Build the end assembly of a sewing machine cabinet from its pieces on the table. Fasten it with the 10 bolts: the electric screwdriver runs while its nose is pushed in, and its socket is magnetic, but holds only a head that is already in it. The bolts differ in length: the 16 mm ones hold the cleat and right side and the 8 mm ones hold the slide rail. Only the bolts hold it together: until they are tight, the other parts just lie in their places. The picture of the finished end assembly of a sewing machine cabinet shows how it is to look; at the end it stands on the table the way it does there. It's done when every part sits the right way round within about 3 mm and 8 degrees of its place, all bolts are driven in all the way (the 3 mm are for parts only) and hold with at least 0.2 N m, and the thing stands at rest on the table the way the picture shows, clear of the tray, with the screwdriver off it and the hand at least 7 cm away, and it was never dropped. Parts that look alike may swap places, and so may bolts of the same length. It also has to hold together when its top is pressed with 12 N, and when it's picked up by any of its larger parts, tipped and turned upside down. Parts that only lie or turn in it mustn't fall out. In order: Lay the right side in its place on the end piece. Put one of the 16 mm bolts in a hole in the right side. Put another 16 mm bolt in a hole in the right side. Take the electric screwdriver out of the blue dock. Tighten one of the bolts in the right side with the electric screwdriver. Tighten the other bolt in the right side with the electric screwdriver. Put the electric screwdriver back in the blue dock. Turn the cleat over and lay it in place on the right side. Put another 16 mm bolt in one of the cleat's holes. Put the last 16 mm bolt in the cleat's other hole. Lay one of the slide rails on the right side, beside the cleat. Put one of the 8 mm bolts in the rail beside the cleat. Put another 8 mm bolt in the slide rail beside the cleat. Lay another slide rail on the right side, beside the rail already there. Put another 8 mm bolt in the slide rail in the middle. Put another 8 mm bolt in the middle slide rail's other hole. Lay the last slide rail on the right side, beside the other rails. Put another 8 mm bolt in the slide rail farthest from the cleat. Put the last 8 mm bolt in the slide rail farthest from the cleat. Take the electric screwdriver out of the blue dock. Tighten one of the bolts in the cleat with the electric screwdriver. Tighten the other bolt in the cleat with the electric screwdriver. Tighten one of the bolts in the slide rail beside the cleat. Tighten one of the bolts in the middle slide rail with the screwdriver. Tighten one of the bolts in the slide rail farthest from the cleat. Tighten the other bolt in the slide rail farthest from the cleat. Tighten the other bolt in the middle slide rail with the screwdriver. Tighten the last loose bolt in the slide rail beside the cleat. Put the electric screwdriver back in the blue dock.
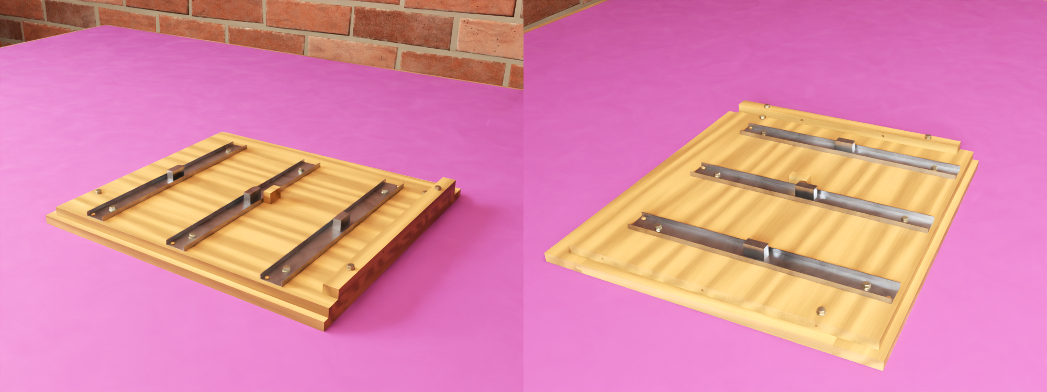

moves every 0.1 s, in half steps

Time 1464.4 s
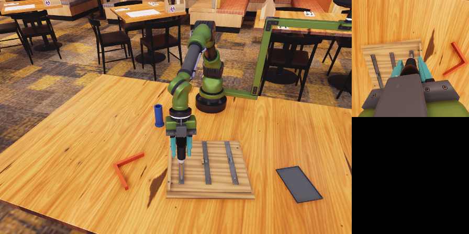C538 R497644382502597475400500495039e520569468

R500510500
R500510500498502499500
R502512501
R502514501498500499500
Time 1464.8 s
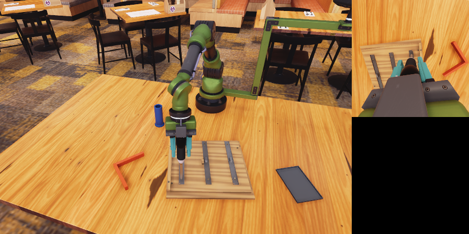C538 R497645382501597475400500496039e520569468

R500512500
hold
R499510502
hold
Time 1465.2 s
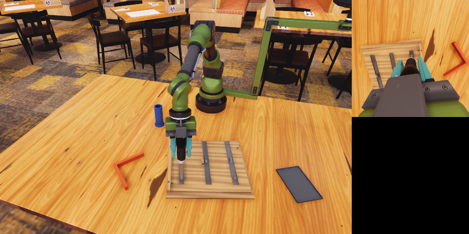C538 R497645382502597474400500495039e520568468

hold
hold
hold
hold
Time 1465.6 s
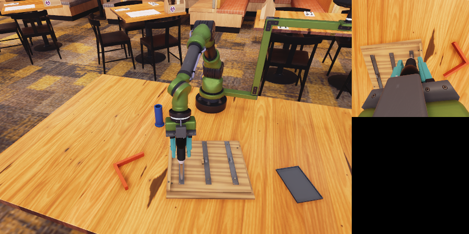C538 R497645382502597474400500495039e520568468

R499510502
hold
hold
R500510500
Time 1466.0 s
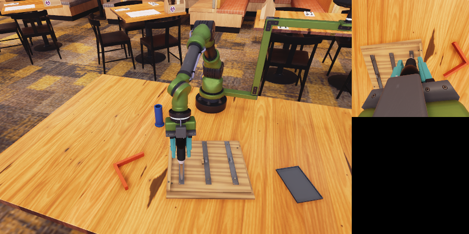C538 R497646382502597474400501495039e520568468

hold
hold
hold
hold
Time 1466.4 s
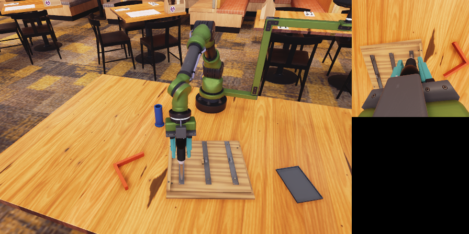C538 R497646382502597474400500495039e520569468

R499510502
hold
hold
hold
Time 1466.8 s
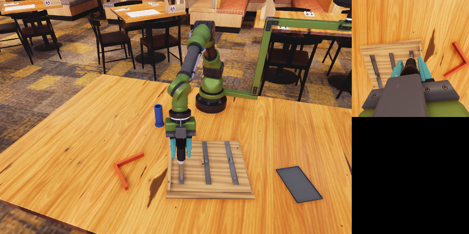C538 R497646382502597474400501495039e520569468

hold
hold
hold
hold
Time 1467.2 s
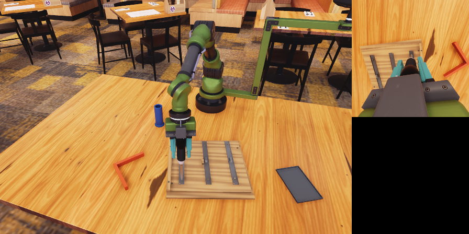C538 R497646382502597474400501495039e520569468

hold
R499510502
hold
hold
hold
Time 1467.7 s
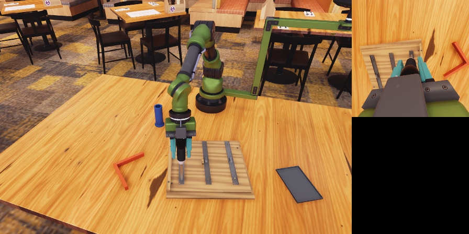C538 R497646382502597474400500495039e520569468

hold
hold
hold
hold
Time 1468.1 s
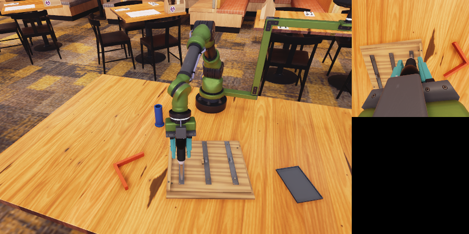C538 R497646382502597474400500495039e520569468

hold
hold
hold
hold
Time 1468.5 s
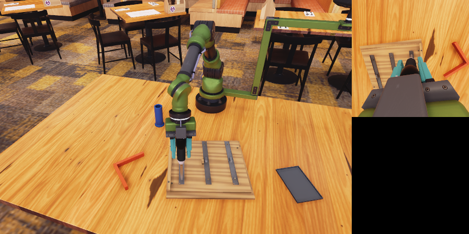C538 R497646382502597474400500495039e520569468

hold
hold
hold
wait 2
R501506503
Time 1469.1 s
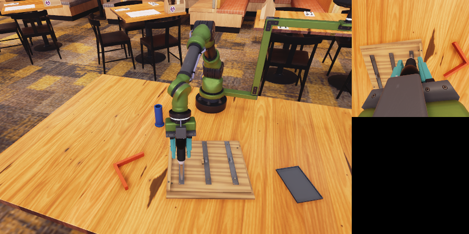C538 R497646382502597474400500495039e520569468

R501504503
R502500501502498501500
R502498501502494501500
R499496502501492498500
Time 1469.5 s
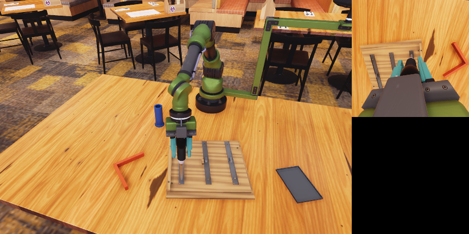C538 R497645382502597474400500493039e520568468

R499492502501494498500
R500488500
hold
hold
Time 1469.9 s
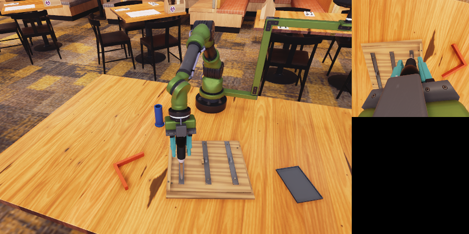C538 R497644383503597475400501491039e520568468

hold
hold
hold
hold
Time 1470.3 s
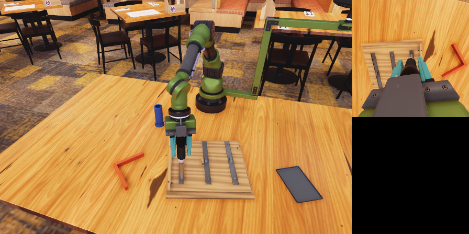C538 R497644382503597475400501491039e520569468

hold
hold
hold
hold
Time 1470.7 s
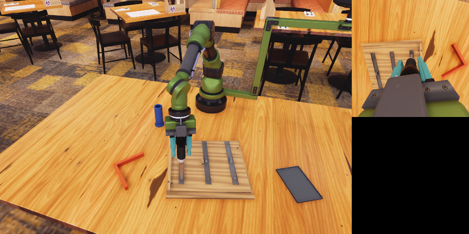C538 R497644382503597475400501491039e520569468

hold
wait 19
R500496500
R502492501
R506486501
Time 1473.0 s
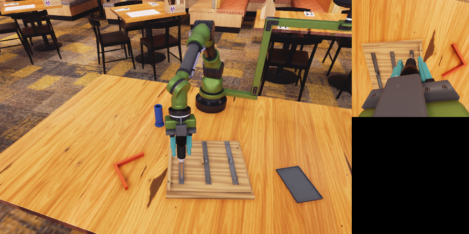C538 R497643383503597475400501491039e520568468

R514482499
R533480498500502500500
R552480498500504500500
R571484497500504500500
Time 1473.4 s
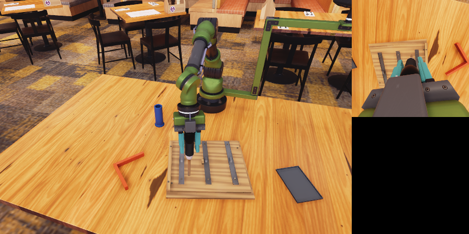C538 R506639382502597475400500493039e523566469

R581490496500504500500
R576498495500504500500
R559504497
R538508499500502500500
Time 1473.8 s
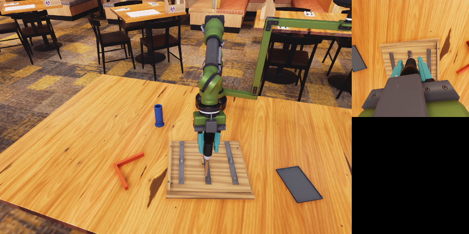C538 R520640381502597475400500495039e530565470

R520506498
R508502498
hold
hold
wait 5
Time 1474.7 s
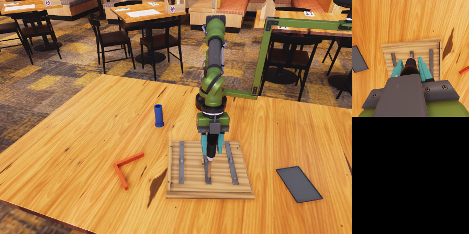C538 R522640381502597475400500495039e530565470

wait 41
R501498494505500503500
R506498485511500504500
R510500474518500505500
R511502469521500507500
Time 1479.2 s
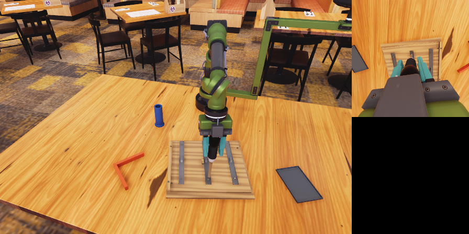C538 R523640378499598482400498495039e532569464

R510504474518500508500
R508504482512500507500
R503502490505500503500
hold
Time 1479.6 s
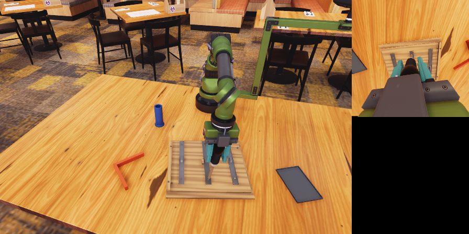C538 R524641374494600492400494495039e534577455

hold
R500498500500500500500
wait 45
R501500503
R500504504
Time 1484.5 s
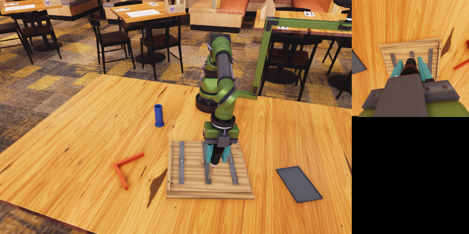C538 R524642374495600492400494495039e534577455

R499508506
R499510506
R500508504
R501506503
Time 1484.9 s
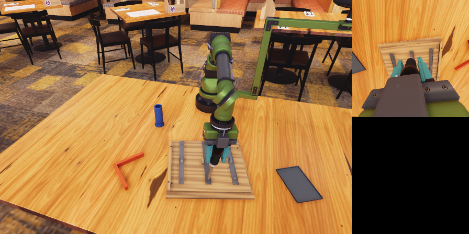C538 R524644375495600492400494495039e534576456

hold
hold
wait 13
R499500502
hold
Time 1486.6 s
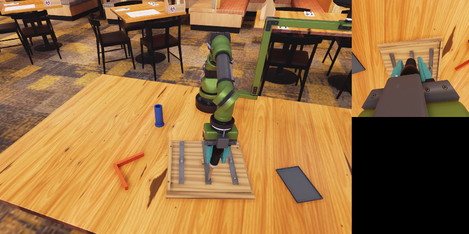C538 R524644375495600492400494495039e534576456

R499498502
hold
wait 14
R499498497
hold
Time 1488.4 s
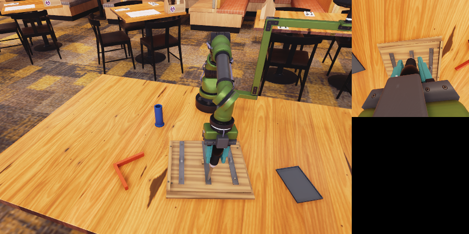C538 R524644375495600492400494495039e533576456

hold
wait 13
R501500503
R501502503
hold
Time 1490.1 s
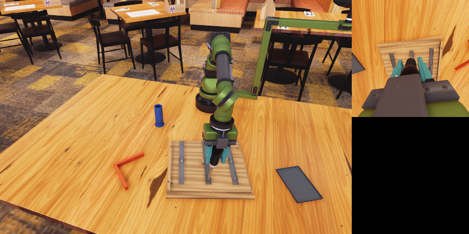C538 R524645376495600492400494495039e533576456

hold
R500498500
hold
hold
hold
hold
hold
hold
hold
hold
hold
hold
hold
hold
R500500500
hold
R500500500
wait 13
R500500500
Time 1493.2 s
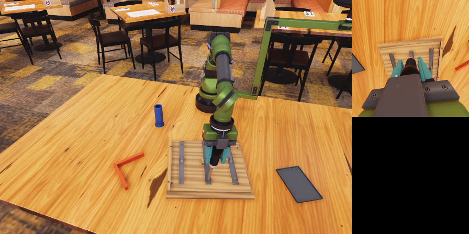C538 R524645375495600492400494495039e533576456

hold
hold
hold
hold
